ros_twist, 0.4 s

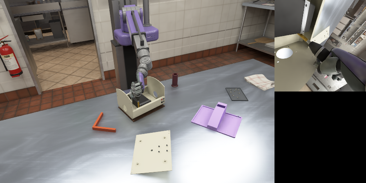R 755 -274 166, 17 -96 -22, 94 22 -26, 0, tips 37 65 102, 19 31 75, 6 29 74, -8 26 68, -20 29 64. Base. Camera 1576 -480 711, -81 26 -53, 34 94 -6

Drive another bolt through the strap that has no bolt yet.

twist: {linear: {x: 0.004, y: 0.002, z: 0.005}, angular: {x: 0.00, y: 0.00, z: 0.00}}
gripper: {position: 0.000}
thumb: {thumb_x: 0.000, thumb_y: 0.000, thumb_z: 0.000}
index: {index_x: 0.000, index_y: 0.000, index_z: 0.000}
middle: {middle_x: 0.000, middle_y: -0.003, middle_z: 0.000}
ring: {ring_x: 0.000, ring_y: 0.000, ring_z: 0.000}
little: {little_x: 0.000, little_y: 0.000, little_z: 0.000}
cmd_vel: {linear: {x: 0.000, y: 0.000}, angular: {z: 0.000}}
